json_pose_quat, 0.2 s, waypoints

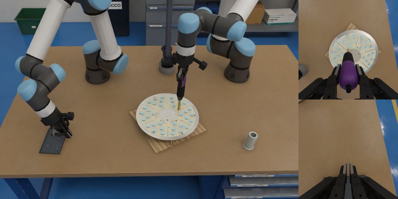R 557 -487 85, 5 36 -93, 99 -14 0, 6. L 406 28 267, 1 0 -100, 93 -38 1, 35. Camera 1305 -138 1034, -71 2 -70, 2 100 0
{"right": {"position": [0.557, -0.487, 0.085], "rotation": [0.123, -0.742, -0.645, -0.139], "gripper": 0.006}, "left": {"position": [0.406, 0.028, 0.267], "rotation": [0.003, 0.830, 0.558, 0.006], "gripper": 0.035}}

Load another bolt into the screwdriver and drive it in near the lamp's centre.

{"right": {"position": [0.561, -0.538, 0.076], "rotation": [0.065, -0.784, -0.612, -0.082], "gripper": 0.008}, "left": {"position": [0.406, 0.028, 0.268], "gripper": 0.025}}
